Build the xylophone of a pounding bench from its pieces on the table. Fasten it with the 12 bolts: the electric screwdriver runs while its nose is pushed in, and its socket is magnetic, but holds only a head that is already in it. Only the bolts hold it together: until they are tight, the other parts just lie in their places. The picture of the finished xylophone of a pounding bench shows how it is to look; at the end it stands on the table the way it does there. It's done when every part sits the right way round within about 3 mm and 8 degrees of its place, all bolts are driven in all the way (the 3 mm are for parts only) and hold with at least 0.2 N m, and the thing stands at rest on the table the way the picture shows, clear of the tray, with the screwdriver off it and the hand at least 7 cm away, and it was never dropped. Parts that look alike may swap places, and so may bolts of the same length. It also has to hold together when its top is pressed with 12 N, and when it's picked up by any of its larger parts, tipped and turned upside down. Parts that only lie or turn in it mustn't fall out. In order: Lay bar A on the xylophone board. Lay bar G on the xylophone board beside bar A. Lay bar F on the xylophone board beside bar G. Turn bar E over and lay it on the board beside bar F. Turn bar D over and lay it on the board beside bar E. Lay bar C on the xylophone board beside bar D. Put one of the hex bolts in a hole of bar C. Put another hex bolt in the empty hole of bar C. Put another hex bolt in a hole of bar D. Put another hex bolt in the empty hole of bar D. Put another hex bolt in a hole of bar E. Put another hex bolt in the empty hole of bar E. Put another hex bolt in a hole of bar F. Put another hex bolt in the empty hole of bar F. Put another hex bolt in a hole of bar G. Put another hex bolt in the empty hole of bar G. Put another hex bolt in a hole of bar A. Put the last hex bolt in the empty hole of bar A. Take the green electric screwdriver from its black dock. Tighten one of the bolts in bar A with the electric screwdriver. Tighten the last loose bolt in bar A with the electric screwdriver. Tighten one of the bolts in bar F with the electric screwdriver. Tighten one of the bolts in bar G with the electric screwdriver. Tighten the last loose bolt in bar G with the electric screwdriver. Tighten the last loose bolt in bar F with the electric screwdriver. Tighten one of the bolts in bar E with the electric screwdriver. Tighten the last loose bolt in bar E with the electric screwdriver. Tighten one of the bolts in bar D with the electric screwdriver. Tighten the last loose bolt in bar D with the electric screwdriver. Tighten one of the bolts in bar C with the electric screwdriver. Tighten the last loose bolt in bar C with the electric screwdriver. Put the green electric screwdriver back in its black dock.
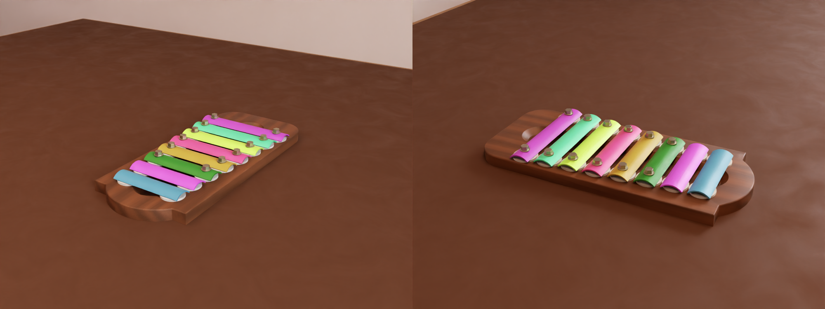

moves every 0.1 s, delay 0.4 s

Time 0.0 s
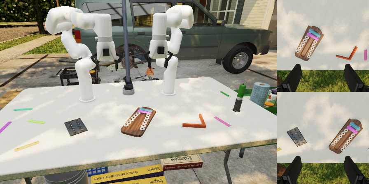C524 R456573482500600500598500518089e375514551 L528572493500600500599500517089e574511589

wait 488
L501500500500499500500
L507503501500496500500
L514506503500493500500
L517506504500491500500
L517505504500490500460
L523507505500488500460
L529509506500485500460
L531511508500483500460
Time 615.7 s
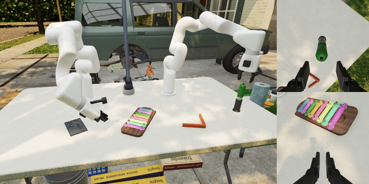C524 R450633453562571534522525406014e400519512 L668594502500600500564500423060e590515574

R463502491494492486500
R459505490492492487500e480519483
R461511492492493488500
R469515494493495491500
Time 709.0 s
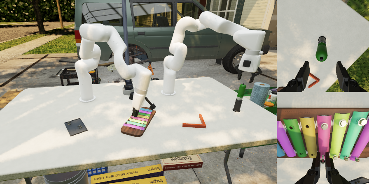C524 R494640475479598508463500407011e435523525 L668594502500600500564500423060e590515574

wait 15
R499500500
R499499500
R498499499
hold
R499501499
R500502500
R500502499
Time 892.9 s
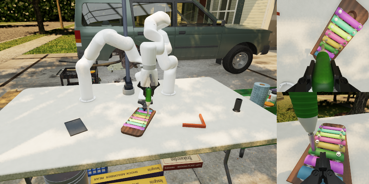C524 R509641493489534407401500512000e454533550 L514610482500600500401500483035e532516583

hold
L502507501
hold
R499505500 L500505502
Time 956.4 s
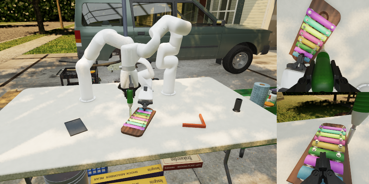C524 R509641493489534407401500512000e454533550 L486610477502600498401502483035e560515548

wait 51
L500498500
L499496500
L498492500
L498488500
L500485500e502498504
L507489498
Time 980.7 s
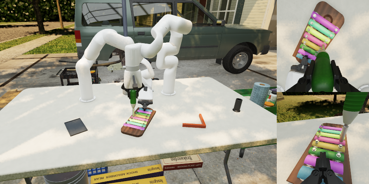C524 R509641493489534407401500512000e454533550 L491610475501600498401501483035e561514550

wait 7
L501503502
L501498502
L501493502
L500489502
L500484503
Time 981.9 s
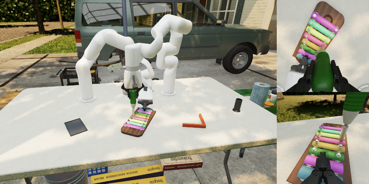C524 R509641493489534407401500512000e454533550 L491610475501600498401501483035e561514550

L502484508
L504489511
L505495513
L505499511
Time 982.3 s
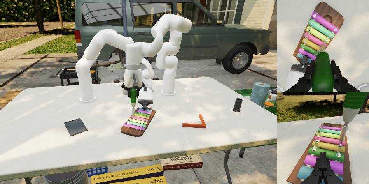C524 R509641493489534407401500512000e454533550 L492608476500600497401500483035e560513553

hold
L501499501
hold
hold
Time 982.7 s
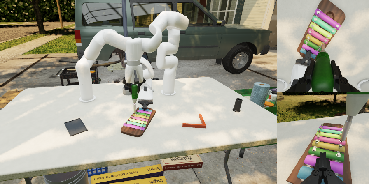C524 R509641493489534407401500512000e454533550 L494604480502600498401501483035e557511562

hold
hold
hold
hold
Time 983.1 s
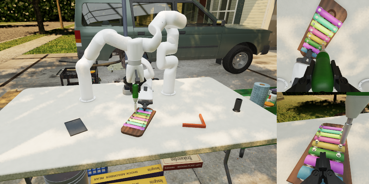C524 R509641493489534407401500512000e454533550 L494604482502600498401501483035e555511565

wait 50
L500500500
L500503500
L500505500
L500505500
L500504500
L501503500
L500502500
L500502500
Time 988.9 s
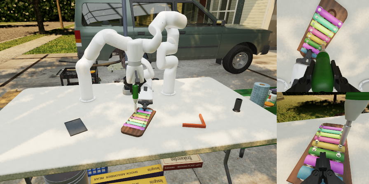C524 R509641493489534407401500512000e454533550 L495605482502600498401501483035e556511564

L500502501
L500501501
L500501501
L500502501
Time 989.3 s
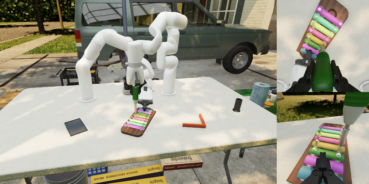C524 R509641493489534407401500512000e454533550 L495607482502600498401501483035e556511563

L501503501
hold
hold
hold
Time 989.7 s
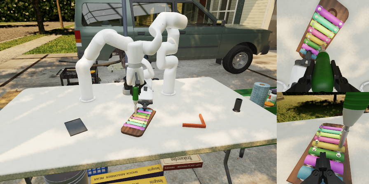C524 R509641493489534407401500512000e454533550 L495608482502600498401501483035e556511563

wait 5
L500504501
L501505501
hold
L501505501
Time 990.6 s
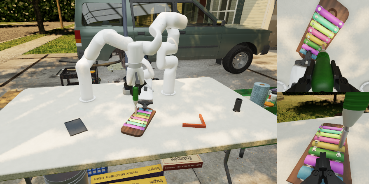C524 R509641493489534407401500512000e454533550 L495608482502600498401501483035e556511563

L501505502
L501505502
L501505502
L501505502
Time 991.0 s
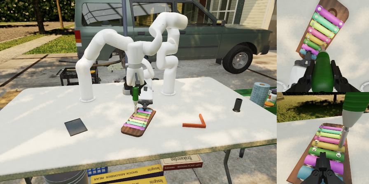C524 R509641493489534407401500512000e454533550 L495608482502600498401501483035e556511563

hold
L501505502
hold
L501506502
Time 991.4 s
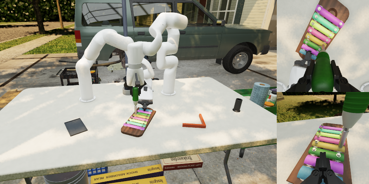C524 R509641493489534407401500512000e454533550 L495609482502600498401501483035e556511563

hold
hold
hold
L502505502
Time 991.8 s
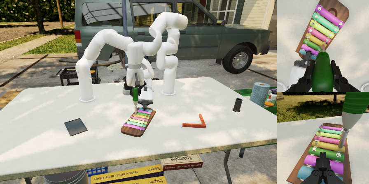C524 R509641493489534407401500512000e454533550 L495609482502600498401501483035e556511562

L502506502
hold
hold
L501505502
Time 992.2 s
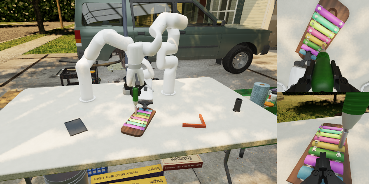C524 R509641493489534407401500512000e454533550 L495609482502600497401501483035e557511562

hold
L501506502
hold
hold
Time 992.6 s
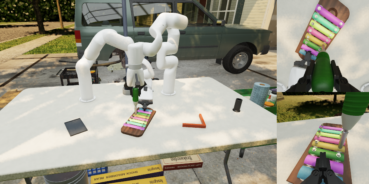C524 R509641493489534407401500512000e454533550 L495610482501600498401501483035e557511562

hold
hold
hold
hold
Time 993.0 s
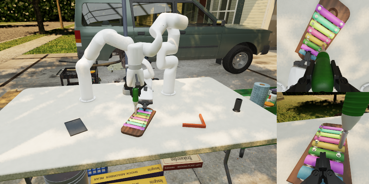C524 R509641493489534407401500512000e454533550 L495610482502600498402501482035e557511562

Le494500503
L502503502
L501500502
L501496502
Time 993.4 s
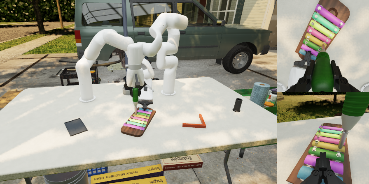C524 R509641493489534407401500512000e454533550 L495610482502600498401501483035e557511562

L501490502
L503487501
L507487498
L514491493
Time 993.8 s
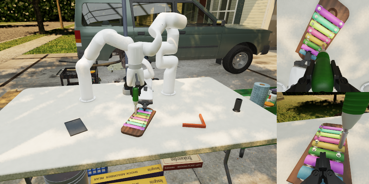C524 R509641493489534407401500512000e454533550 L495609482501600498401501483035e555511563

L521496489
L527498487
L528499489
L525498489
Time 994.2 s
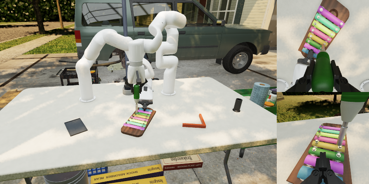C524 R509641493489534407401500512000e454533550 L497605482502600498401501483035e555511566

L517499493
L511499496
hold
hold
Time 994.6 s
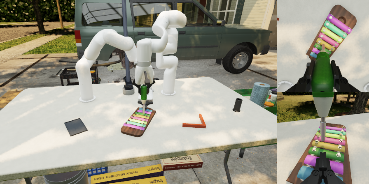C524 R509641493489534407401500512000e454533550 L508604476501600498401501483035e555510568

hold
hold
hold
hold
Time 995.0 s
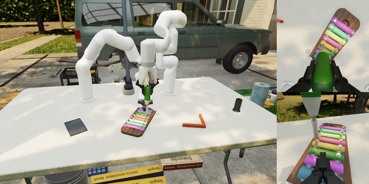C524 R509641493489534407401500512000e454533550 L512604475502600498401501483035e556510568

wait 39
L500500499
L500502499
L500504499
L500504499501500500500
L500504500
L500502500
L500502500
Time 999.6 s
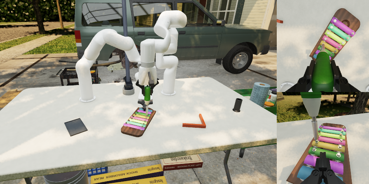C524 R509641493489534407401500512000e454533550 L512605475502600498401501483035e556510568

L500502500
L500502500
L500502500
L500501500
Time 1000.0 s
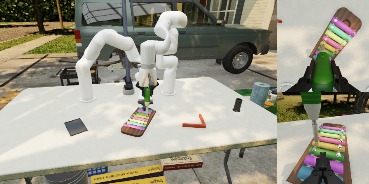C524 R509641493489534407401500512000e454533550 L512607475502600499401501483035e556510566

hold
L500502501
hold
hold
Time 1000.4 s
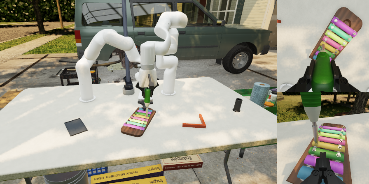C524 R509641493489534407401500512000e454533550 L512608475502600499401502483035e556511566

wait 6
L501504501
L501505501
L501505501
hold
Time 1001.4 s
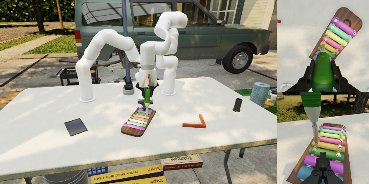C524 R509641493489534407401500512000e454533550 L512608475502600499401502483035e556511566

L501505502
L502505502
L502505502
L501505501
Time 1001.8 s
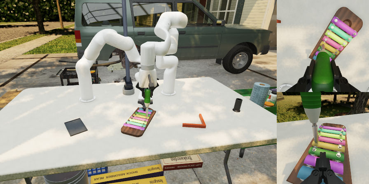C524 R509641493489534407401500512000e454533550 L512608475502600499401501483035e556511566

L501506501
hold
hold
L501505502
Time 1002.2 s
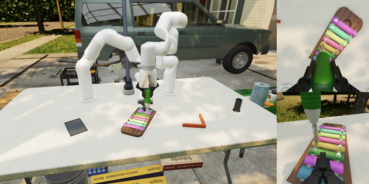C524 R509641493489534407401500512000e454533550 L512609475501600499401501483035e556510566

L501506502
hold
hold
L501506502
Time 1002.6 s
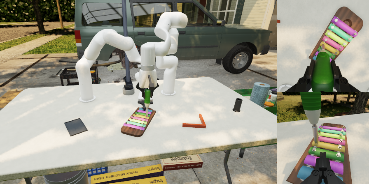C524 R509641493489534407401500512000e454533550 L512609475501600499401501483035e556511566

hold
hold
L501506501
hold
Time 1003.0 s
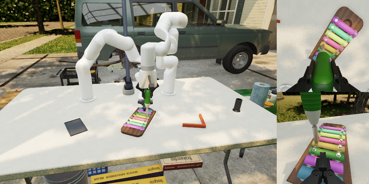C524 R509641493489534407401500512000e454533550 L512609475501600499401501483035e556511566

hold
L502506502
hold
hold
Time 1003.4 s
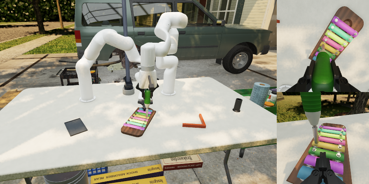C524 R509641493489534407401500512000e454533550 L512610475502600499401501483035e556511565

hold
L501506502
hold
hold
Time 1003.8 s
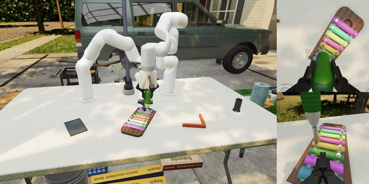C524 R509641493489534407401500512000e454533550 L513610475501600499402501482035e557511565

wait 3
L501504502
L501501502
L501497502
L501493502
L501490501
L500487499
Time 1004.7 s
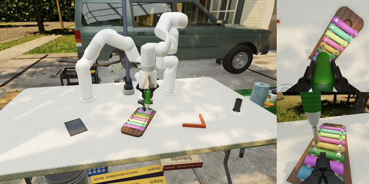C524 R509641493489534407401500512000e454533550 L512610475501600499401501483035e557511565

L499489493
L497493484
L496497481
L497499485
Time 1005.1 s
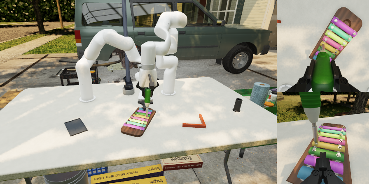C524 R509641493489534407401500512000e454533550 L513607475501600499401501483035e556510567

L497499491
hold
L499498498
hold
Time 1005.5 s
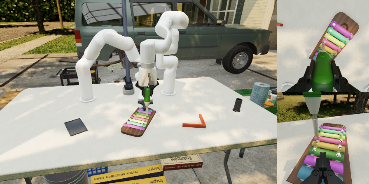C524 R509641493489534407401500512000e454533550 L512605470502600500402502483035e558511561

hold
hold
hold
hold
